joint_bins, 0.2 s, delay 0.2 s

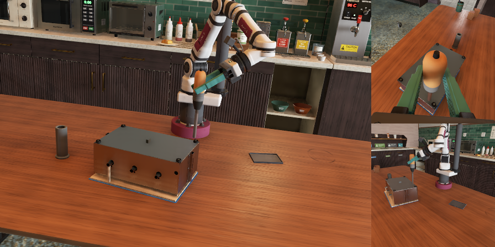R joints -37 26 92 -88 105 -91, 410 59 1067, 30 -79 -54, -93 -36 -1, 35. Camera 1500 181 1355, -93 -13 -35, -16 98 8

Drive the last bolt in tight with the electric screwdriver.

128 128 128 128 128 128 78
